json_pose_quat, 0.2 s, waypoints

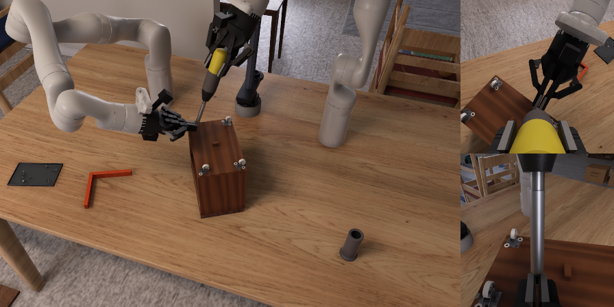R 411 -55 244, -58 69 -44, 77 64 0, 2. L 357 13 424, 48 -36 -80, -41 -90 16, 37. Camera 1150 309 967, -67 -22 -71, -32 95 1
{"right": {"position": [0.411, -0.055, 0.244], "rotation": [0.482, -0.360, -0.767, -0.223], "gripper": 0.002}, "left": {"position": [0.357, 0.013, 0.424], "rotation": [0.140, 0.933, -0.176, 0.282], "gripper": 0.037}}

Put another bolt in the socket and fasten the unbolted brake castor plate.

{"right": {"position": [0.410, -0.053, 0.247], "rotation": [0.485, -0.358, -0.766, -0.225]}, "left": {"position": [0.357, 0.012, 0.421], "rotation": [0.141, 0.933, -0.176, 0.282], "gripper": 0.025}}
